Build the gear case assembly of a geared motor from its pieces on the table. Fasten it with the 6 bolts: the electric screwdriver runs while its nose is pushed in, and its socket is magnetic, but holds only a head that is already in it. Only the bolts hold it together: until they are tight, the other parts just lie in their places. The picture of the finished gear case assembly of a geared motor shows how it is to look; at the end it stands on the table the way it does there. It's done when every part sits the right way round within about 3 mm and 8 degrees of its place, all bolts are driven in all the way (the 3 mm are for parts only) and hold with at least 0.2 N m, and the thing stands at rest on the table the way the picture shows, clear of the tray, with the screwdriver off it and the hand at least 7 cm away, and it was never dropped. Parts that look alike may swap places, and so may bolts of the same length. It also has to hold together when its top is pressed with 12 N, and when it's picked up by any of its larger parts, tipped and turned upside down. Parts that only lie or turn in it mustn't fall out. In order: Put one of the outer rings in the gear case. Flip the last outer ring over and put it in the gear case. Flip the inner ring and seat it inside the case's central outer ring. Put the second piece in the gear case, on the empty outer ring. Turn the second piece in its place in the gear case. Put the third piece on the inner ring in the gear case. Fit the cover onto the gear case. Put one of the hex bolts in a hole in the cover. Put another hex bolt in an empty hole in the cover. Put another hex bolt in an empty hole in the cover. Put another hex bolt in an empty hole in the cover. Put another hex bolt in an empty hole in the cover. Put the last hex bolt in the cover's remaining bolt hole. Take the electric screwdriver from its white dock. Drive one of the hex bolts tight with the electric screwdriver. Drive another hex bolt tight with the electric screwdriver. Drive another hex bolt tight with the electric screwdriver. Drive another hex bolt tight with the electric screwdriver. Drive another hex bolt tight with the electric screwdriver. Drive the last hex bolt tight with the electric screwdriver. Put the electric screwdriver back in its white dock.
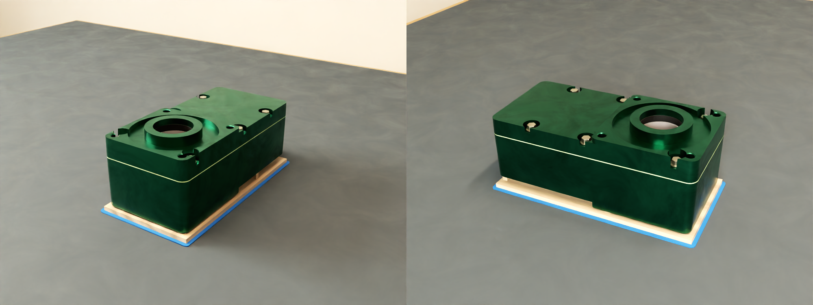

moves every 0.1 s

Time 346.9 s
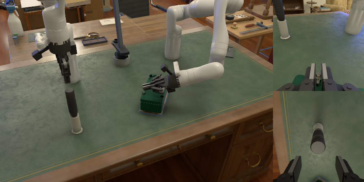C537 R435635454499600500460500591054e412535527 L513678495405531504502495600008e604591539

L501505499
L500503500
hold
L499501500
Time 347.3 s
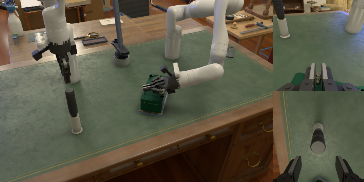C537 R435635454499600500460500591054e413535527 L513679495405531503502495600008e604592538

L499501500
L499501500
hold
L500501500
L500502500
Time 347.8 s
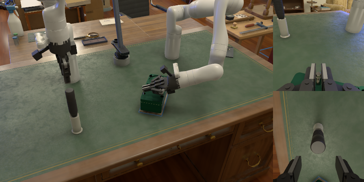C537 R435635454499600500460500591054e413535527 L512679495405531504502495600008e604592538

L501503500
hold
hold
hold
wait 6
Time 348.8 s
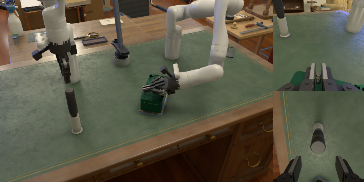C537 R435635454499600500460500591054e413535527 L513680495405531503502495600008e604593538

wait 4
L500501500
L500503500
L500505500
L500505500
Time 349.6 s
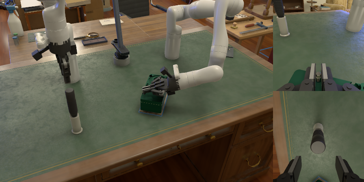C537 R435635454499600500460500591054e413535527 L513681495405531504502495600008e604594538

L500504500
L500502500500500500515
L499501500500500500509
Le497499499
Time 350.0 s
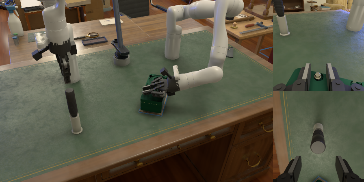C537 R435635454499600500460500591054e413535527 L512682495405531503502495600018e604595537

hold
hold
hold
hold
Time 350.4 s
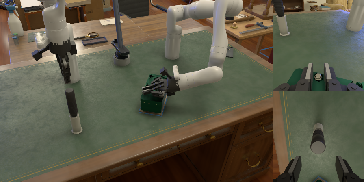C537 R435635454499600500460500591054e413535527 L512682495405531503502495600017e604595537

hold
L502497500
L504491500
L511485504503499499500
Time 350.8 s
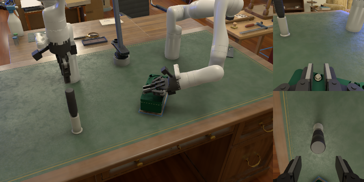C537 R435635454499600500460500591054e413535527 L514680495405531503502495600017e604593538

L519480512507497497500
L529482522513495494500
L535488532518493491500
L538494539521491490500e496459528
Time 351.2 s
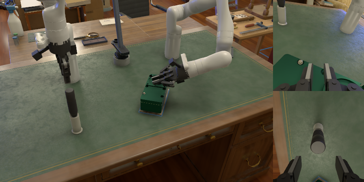C537 R435635454499600500460500591054e413535527 L526674506408540503492474596017e606580547

L540494540521490489500
L540493540522490489500
L541494540522489489500
L540495541521488489503
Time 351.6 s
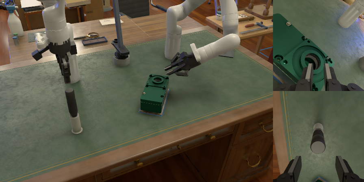C537 R435635454499600500460500591054e413535527 L543671523415552502470449581017e603564560

L541494541520488489500
L540494541520487490500
L539495541520486489496
L538496540519486489500
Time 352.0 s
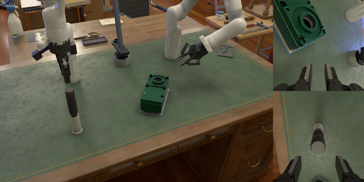C537 R435635454499600500460500591054e412535527 L560669541423564502447435555020e599552573

L540497539518485489500e486481523
L541499539518484489506
L540500539518483489500
L540502540517483489500
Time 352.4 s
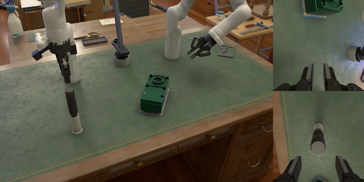C537 R435635454499600500460500591054e413535527 L577668557433574501428435523016e594545583

L540504540516482489500
L540506540516482489500
L541506539515481489500
L541506539514481489500
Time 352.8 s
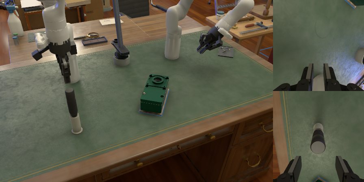C537 R435635454499600500460500591054e412535527 L593670574445583501417445487016e593542590

L542507539513480489500
L542508539513479489500e500499504
L541508539512479489500
L540510539511479489500
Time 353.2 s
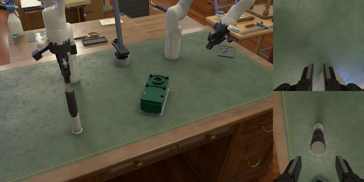C537 R435635454499600500460500591054e412535527 L610674591457590501420462453016e593541593

L540511540510479489500
L539512541509478489500
L539512541509478489500
L539513542508478490500
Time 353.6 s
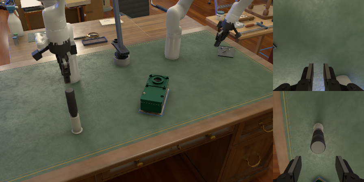C537 R435635454499600499460500591054e412535527 L626678608470596501436481426016e598542595

L540514541507477489500
L541514540506477489500
L541514538505477489500e525512503
L542513538504477490500
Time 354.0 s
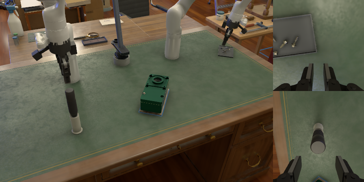C537 R435635454499600500460500591054e412535527 L643684625484599501463495407016e609547597

L541512539503477490500
L538511537502478490500
L532510533501480491500
L524508525501485493500
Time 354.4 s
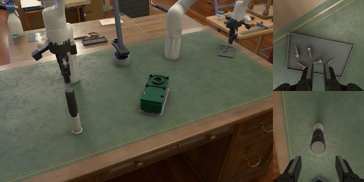C537 R435635454499600500460500591054e412535527 L658689640496600500493500400016e619552602

L517505517500491495500
L509503508500495497500
hold
hold
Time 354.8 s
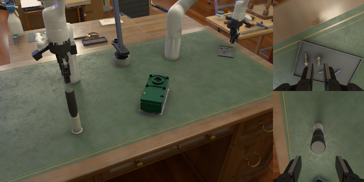C537 R435635454499600500460500591054e413535527 L661690644499600500500500400016e622554604

hold
hold
hold
L500500500
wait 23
L501502500
L501507500500501500500
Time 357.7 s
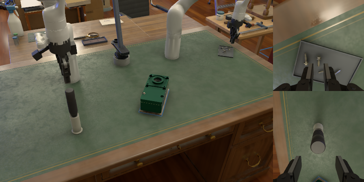C537 R435635454499600500460500591054e413535527 L661690643500600501500501400016e622554604

L502515500500502500503
L503524499500503500500e516513502
L503526500
L501521500500501499497
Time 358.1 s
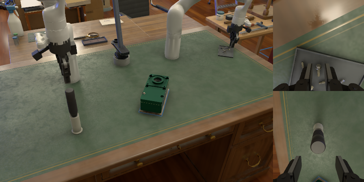C537 R435635454499600500460500591054e413535527 L662699643499600501496501400019e629559605

L501512501
L500508500
L501504499
hold
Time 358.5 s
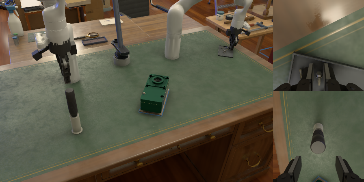C537 R435635454499600500460500591054e413535527 L663703643500600501496501400015e631560607

hold
L500501500500500500485
hold
hold
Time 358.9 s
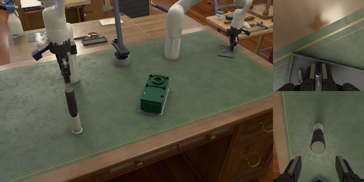C537 R435635454499600500460500591054e412535527 L663703643500600501496501400007e631560607

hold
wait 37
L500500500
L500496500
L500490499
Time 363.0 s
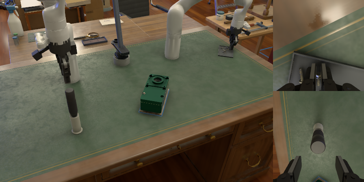C537 R435635454499600500460500591054e413535527 L662702643500600501496501400007e631560606

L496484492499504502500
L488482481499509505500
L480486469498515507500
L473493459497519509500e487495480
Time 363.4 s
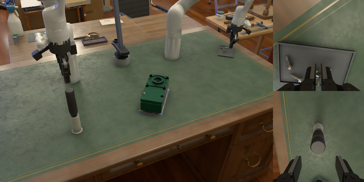C537 R435635454499600500460500591054e413535527 L657695634493600499481497402007e624556603

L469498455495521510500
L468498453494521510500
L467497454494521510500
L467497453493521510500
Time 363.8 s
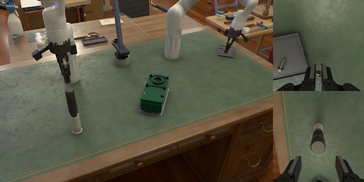C537 R435635454499600500460500591054e413535527 L643694614478598495452485413002e619554596

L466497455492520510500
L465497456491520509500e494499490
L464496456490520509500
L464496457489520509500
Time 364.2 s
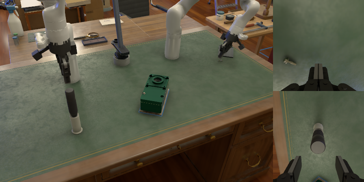C537 R435635454499600500460500591054e413535527 L628693595464593491433468434000e616553591

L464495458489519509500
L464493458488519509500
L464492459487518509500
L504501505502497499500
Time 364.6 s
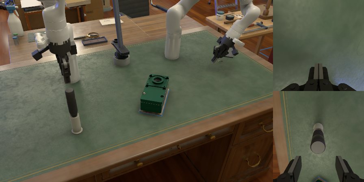C537 R435635454499600500460500591054e413535527 L614690579451586489423451459000e614553589

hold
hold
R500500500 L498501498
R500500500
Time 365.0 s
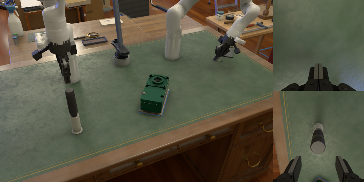C537 R435635454499600500460500591054e412535527 L620692585456589490426457448000e615553590

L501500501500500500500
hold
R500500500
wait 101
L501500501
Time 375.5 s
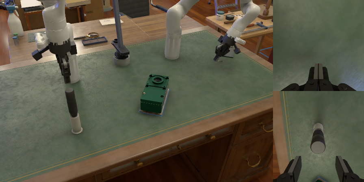C537 R435635454499600500460500591054e413535527 L620692585456589490426457448000e615553590

L503500503502497499500
L506500507504493498514
L511499512508487497507
L516499518511480495509
